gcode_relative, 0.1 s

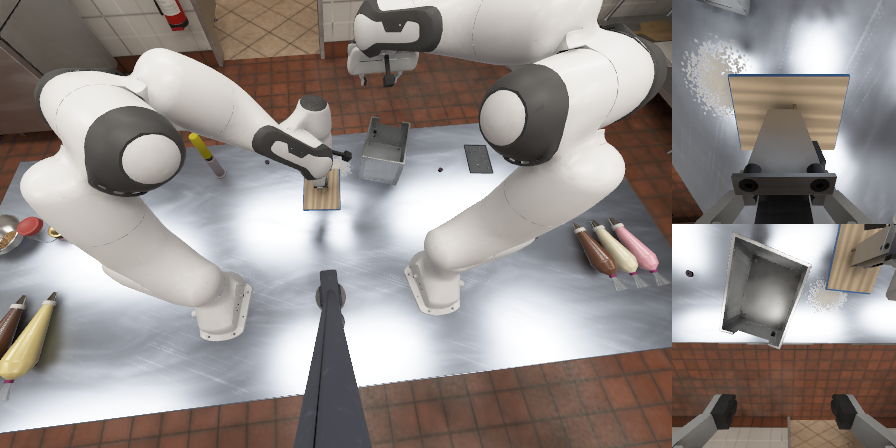R 599 -218 343, 0 0 -100, 0 100 0, 80. L 432 -8 143, 0 0 -100, -100 9 0, 41. Camera -102 -6 889, 39 -4 -92, -11 -99 0

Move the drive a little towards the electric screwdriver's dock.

T2 G91 G1 X-0.8 Y11.0 Z0.5 A0.0 B0.0 C0.9 S30.8
